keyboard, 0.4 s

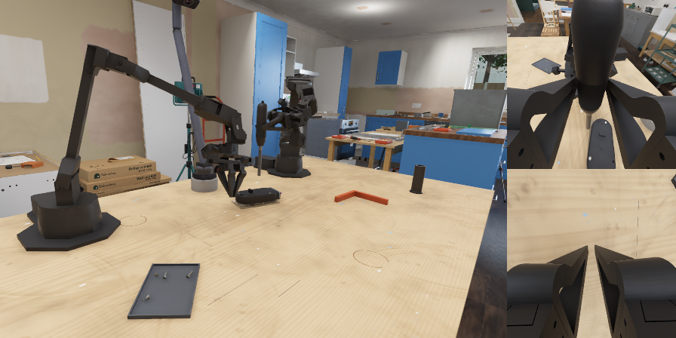R -49 249 761, 3 96 -29, -68 -19 -71, 8. L 29 80 886, -79 34 -51, -54 -2 84, 32. Camera 337, 1 23 97, 100 -4 0

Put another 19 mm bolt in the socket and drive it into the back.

R> a38 r4 s59 i5 e11 j3 L> a55 r37 s38 i1 q3 j2 x10
